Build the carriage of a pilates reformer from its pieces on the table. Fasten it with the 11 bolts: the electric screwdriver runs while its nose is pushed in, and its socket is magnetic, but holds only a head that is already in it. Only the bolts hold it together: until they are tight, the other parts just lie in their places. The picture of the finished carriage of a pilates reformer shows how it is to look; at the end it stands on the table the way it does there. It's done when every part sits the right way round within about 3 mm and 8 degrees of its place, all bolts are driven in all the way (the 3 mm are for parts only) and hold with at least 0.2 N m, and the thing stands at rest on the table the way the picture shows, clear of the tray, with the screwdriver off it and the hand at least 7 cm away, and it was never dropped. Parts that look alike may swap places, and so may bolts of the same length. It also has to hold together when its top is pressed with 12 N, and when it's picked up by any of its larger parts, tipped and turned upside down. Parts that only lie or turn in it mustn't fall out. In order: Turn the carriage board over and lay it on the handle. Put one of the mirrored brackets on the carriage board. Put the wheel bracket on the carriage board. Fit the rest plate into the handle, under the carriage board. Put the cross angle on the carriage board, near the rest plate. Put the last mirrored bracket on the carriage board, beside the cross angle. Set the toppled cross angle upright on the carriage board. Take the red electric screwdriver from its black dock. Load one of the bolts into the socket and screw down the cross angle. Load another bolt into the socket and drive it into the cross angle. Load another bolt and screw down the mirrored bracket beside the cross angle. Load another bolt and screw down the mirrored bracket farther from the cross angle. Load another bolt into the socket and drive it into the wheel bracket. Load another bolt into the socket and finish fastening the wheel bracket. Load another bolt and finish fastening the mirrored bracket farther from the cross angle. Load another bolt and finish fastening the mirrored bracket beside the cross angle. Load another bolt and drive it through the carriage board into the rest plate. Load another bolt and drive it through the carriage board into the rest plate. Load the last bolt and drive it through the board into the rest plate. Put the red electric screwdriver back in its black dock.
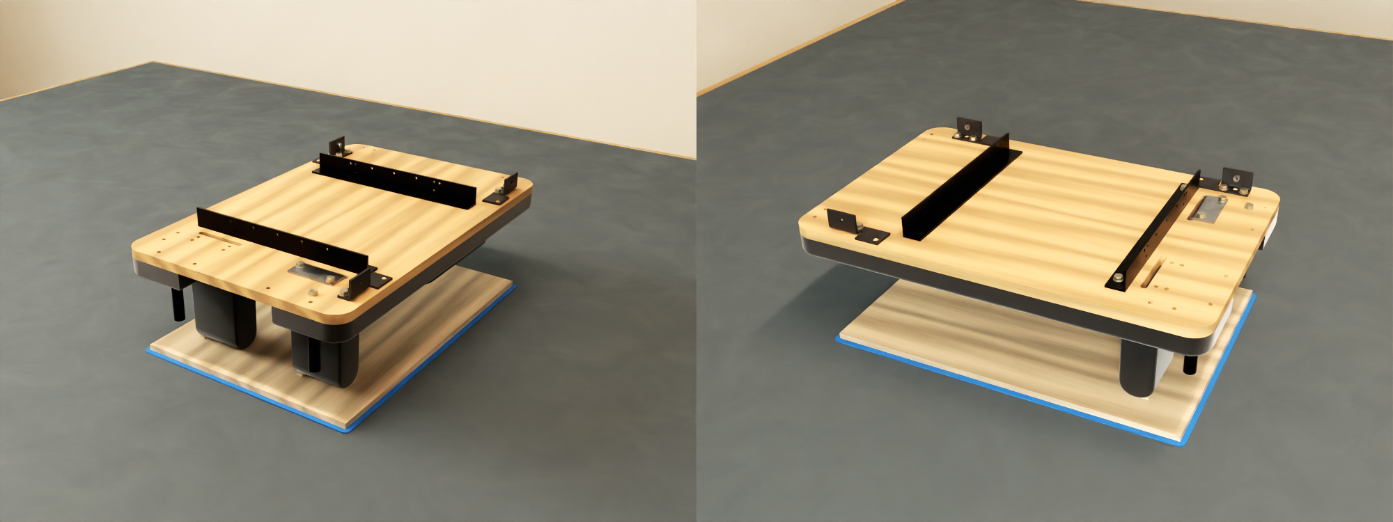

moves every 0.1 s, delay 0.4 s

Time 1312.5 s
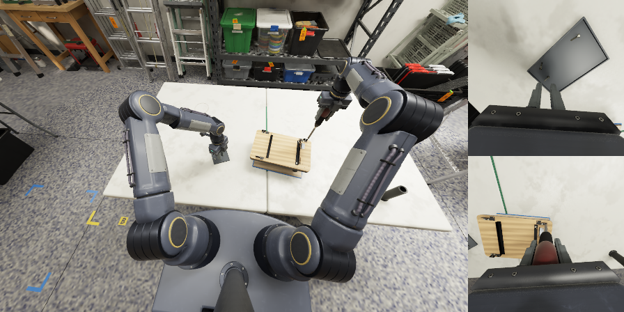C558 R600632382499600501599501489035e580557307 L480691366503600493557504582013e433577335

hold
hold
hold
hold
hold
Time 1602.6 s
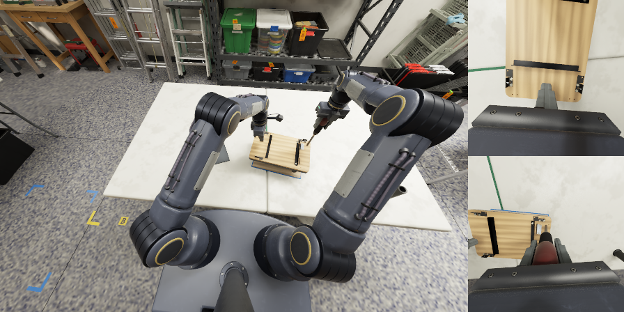C558 R599639375500600502599501489035e580553302 L535665376520598494473500404000e488569321

hold
R498499498
hold
hold
R498498499
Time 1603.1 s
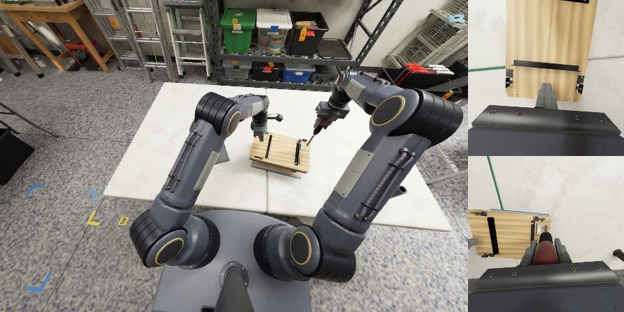C558 R599639375499600501599501489035e581553302 L535665376520598494473500404000e488569321

hold
hold
R498499498
hold
R498498498
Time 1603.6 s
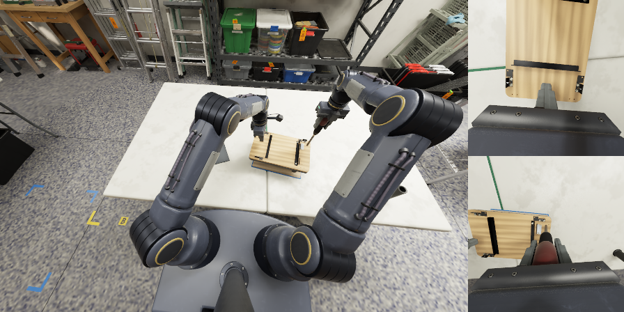C558 R599639375500600501599501489035e580553303 L535666376520598494473500404000e488569321

hold
hold
hold
hold
R498499498
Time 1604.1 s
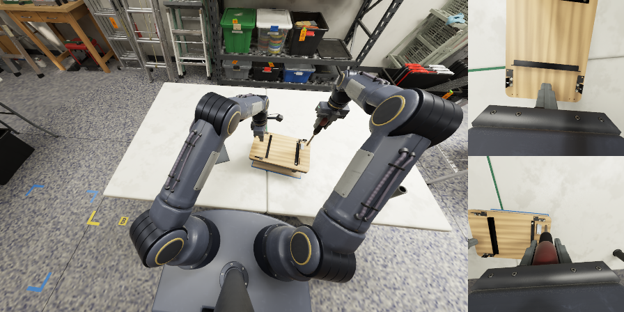C558 R599639375500600501599501489035e580553303 L535666376520598494473500404000e488569321

hold
hold
R499498499
hold
hold
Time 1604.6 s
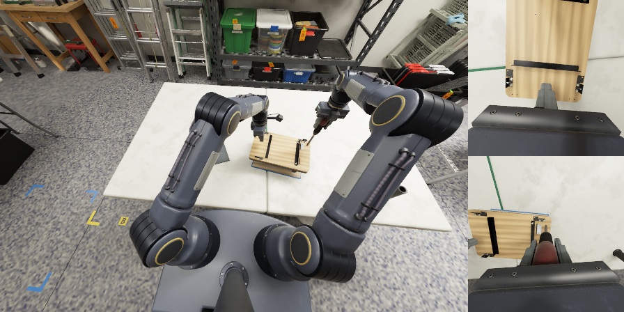C558 R599639375500600501599500489035e580553302 L535665376520598494473500404000e488569321

R498499498
R498498498
hold
hold
hold
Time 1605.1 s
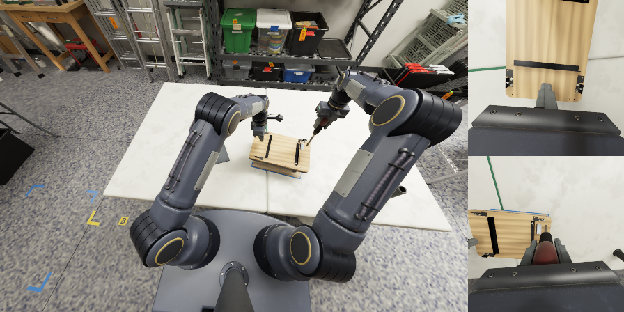C558 R599639375499600501599501489035e580554303 L535665376520598494473500404000e488569321

R498499498
hold
R498498498
hold
hold
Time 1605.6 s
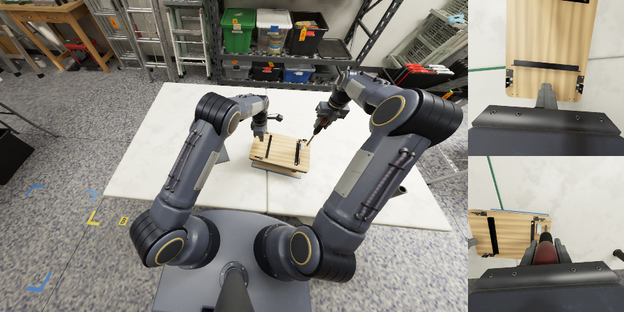C558 R599639375499600501599501489035e580553302 L535665376520598494473500404000e488569321

hold
hold
hold
R498499499
hold
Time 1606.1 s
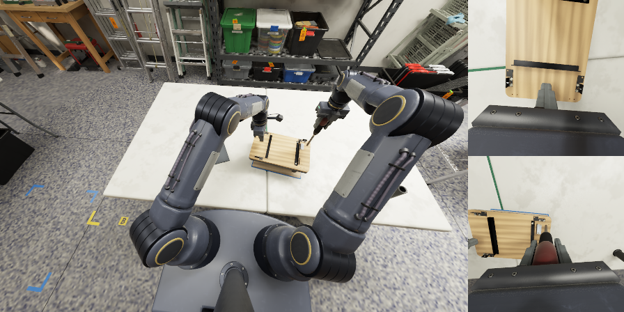C558 R599639375500600501599501489035e580553302 L535666376520598494473500404000e488569321

hold
R498498498
hold
hold
hold
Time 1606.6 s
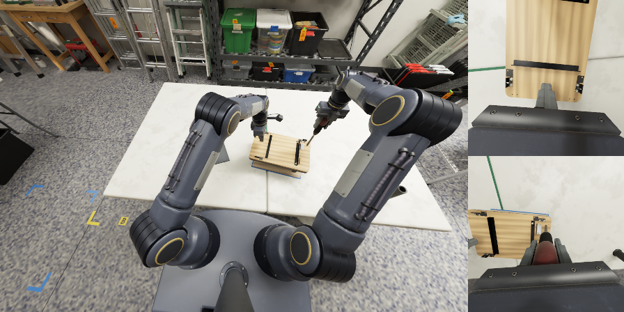C558 R599639375500600501599501489035e580553303 L535665376520598494473500404000e488569321

hold
hold
hold
hold
hold
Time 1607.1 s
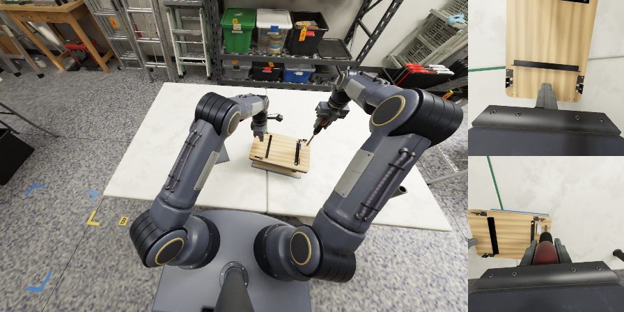C558 R599639375500600501599500489035e580553302 L535666376520598494473500404000e488569321

R499499498
hold
hold
R498498499
hold
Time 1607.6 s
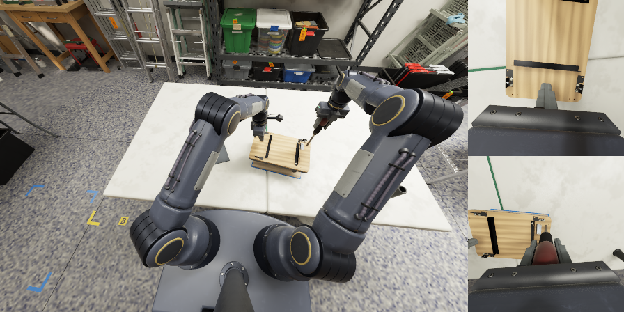C558 R599639375500600501599501489035e580553302 L535665376520598494473500404000e488569321

hold
hold
hold
hold
R498499498
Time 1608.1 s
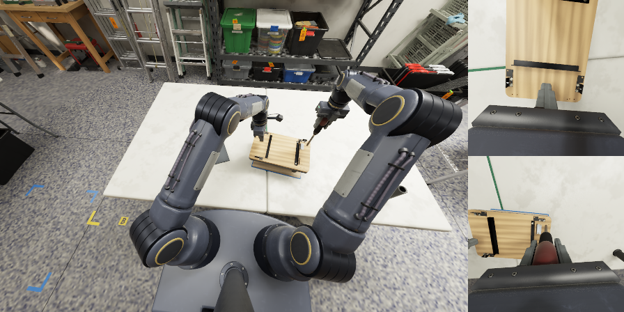C558 R599639375499600501599501489035e580553303 L535666376520598494473500404000e488569321

hold
R498498498
hold
hold
hold
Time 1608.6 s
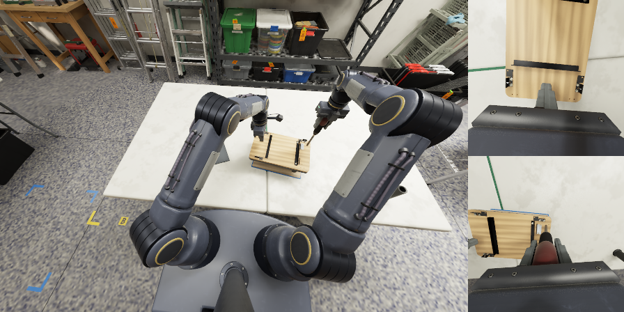C558 R599639375500600501599501489035e580553303 L535665376520598494473500404000e488569321

hold
R498499498
hold
hold
R499498499
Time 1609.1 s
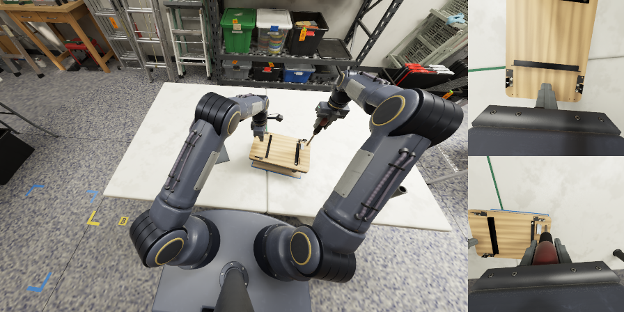C558 R599639375500600501599501489035e580553302 L535666376520598494473500404000e488569321

hold
hold
R498499498
R498498498
hold
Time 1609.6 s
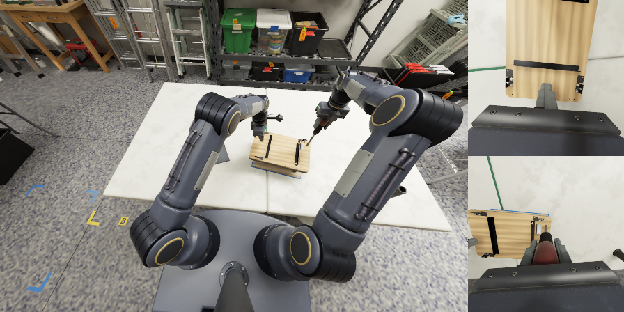C558 R599639375499600501599501489035e580553302 L535665376520598494473500404000e488569321

hold
hold
R498499498
hold
hold
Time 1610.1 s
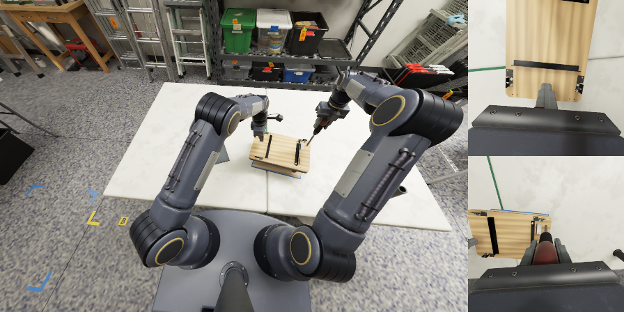C558 R599639375499600501599501489035e580553302 L535666376520598494473500404000e488569321

R498498499
hold
hold
hold
hold
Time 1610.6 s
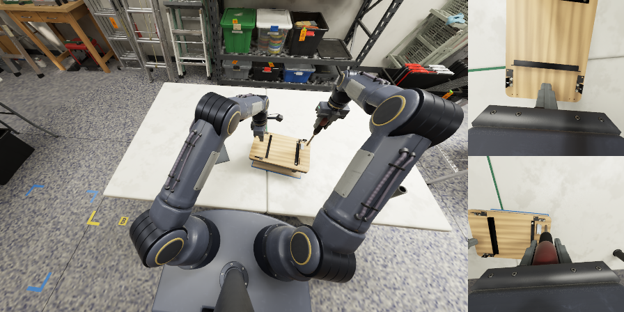C558 R599639375500600501599501489035e580553302 L535665376520598494473500404000e488569321

hold
hold
hold
hold
hold
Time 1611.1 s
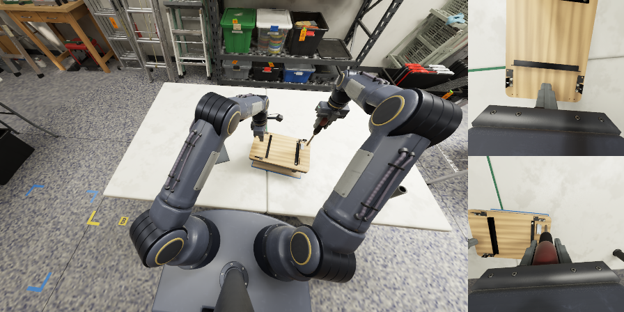C558 R599639375500600501599500489035e580553303 L535665376520598494473500404000e488569321

hold
hold
hold
R498499498
hold
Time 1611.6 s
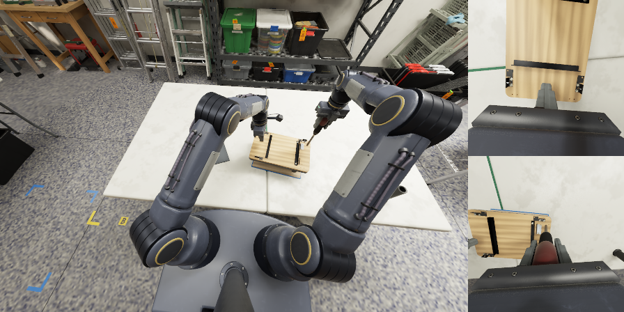C558 R599639375500600501599500489035e580553303 L535665376520598494473500404000e488569321

R498498498
hold
hold
hold
hold
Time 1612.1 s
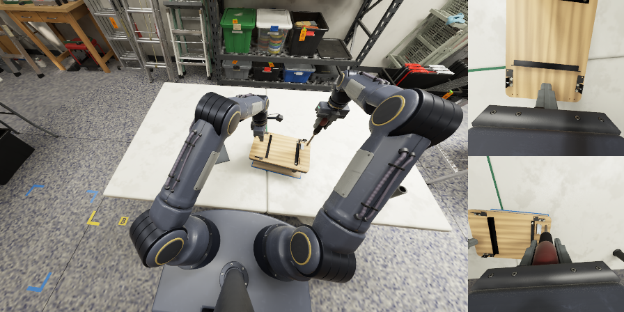C558 R599639375500600501599500489035e580553303 L535665376520598494473500404000e488569321

hold
hold
hold
R499499498
hold
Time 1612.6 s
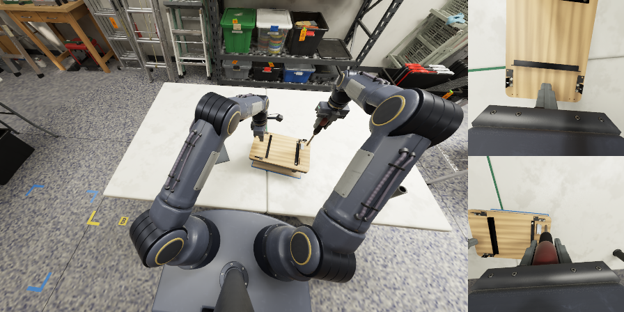C558 R599639375500600501599500489035e580553302 L535666376520598494473500404000e488569321

hold
R498498499
hold
hold
R498499498
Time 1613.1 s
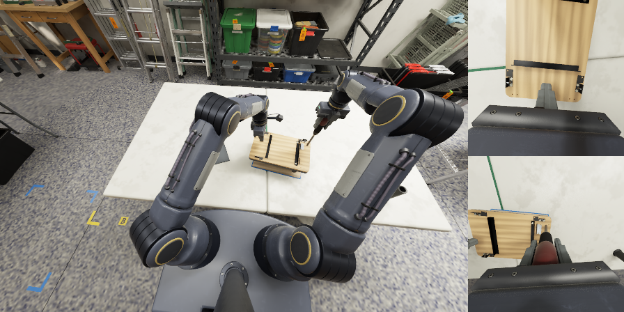C558 R599639375499600502599501489035e581553302 L535665376520598494473500404000e488569321

hold
R498498498
hold
hold
hold
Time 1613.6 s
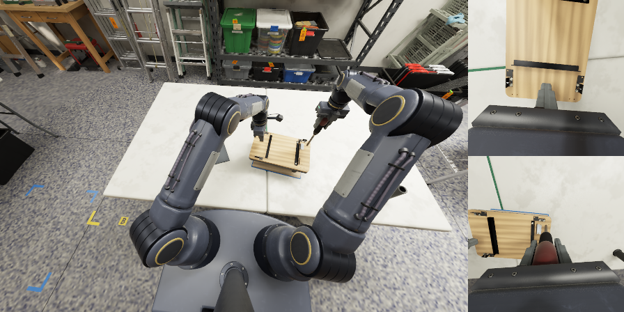C558 R599639375500600501599501489035e580553303 L535665376520598494473500404000e488569321

hold
hold
hold
R498499499
hold
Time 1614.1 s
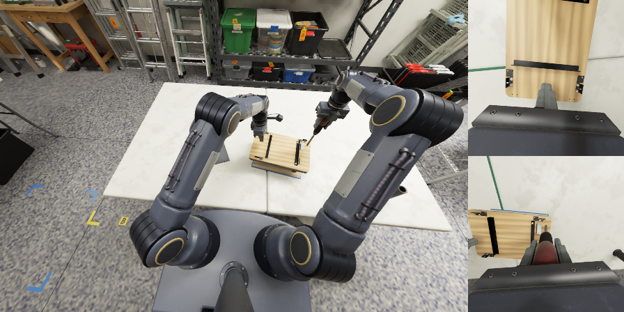C558 R599639375500600501599501489035e580553302 L535666376520598494473500404000e488569321

hold
R498498498
hold
hold
hold
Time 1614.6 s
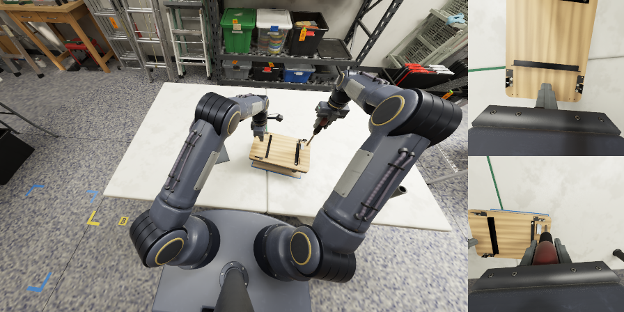C558 R599639375500600501599500489035e580553303 L535665376520598494473500404000e488569321

hold
hold
hold
hold
hold
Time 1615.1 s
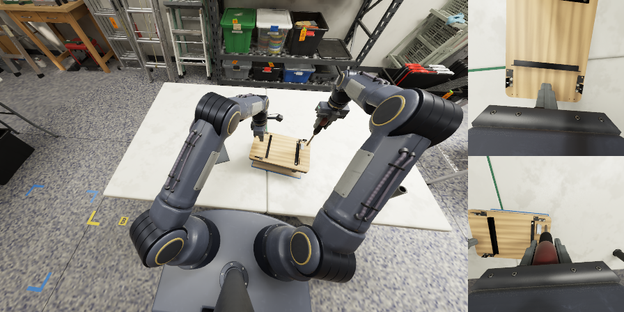C558 R599639375500600501599500489035e580553302 L535666376520598494473500404000e488569321

R499499498
hold
hold
R498498499
hold
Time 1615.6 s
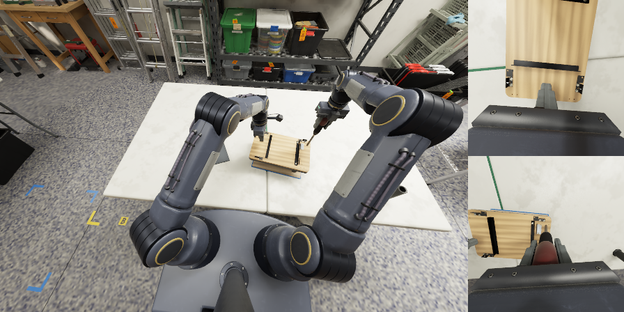C558 R599639375500600501599500489035e580553302 L535665376520598494473500404000e488569321

hold
R498499498
hold
R498498498
hold
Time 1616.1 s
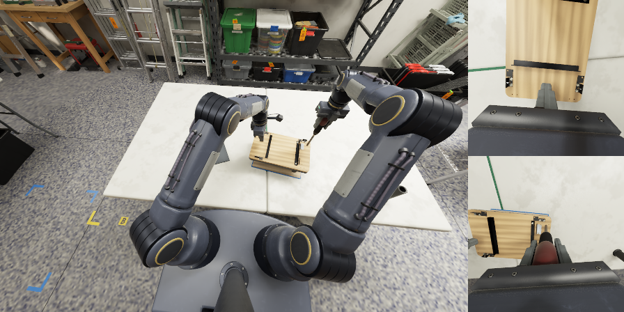C558 R599639375499600501599501489035e580553303 L535666376520598494473500404000e488569321

hold
hold
hold
hold
hold
